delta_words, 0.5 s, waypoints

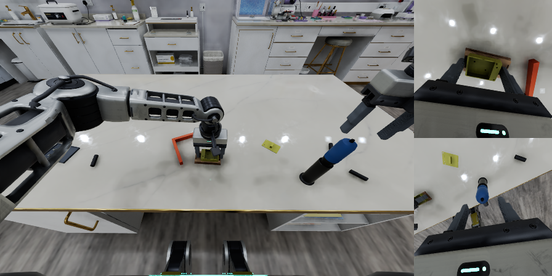R 362 221 224, 0 100 0, 97 0 -26, 66. L 11 441 311, 0 100 0, -100 0 7, 80. Base. Head 0 48. Camera 1230, 0 74 67, 100 0 0

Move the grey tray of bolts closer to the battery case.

L left 24 up 38 away 1 ccw 3 B500500500 E500500
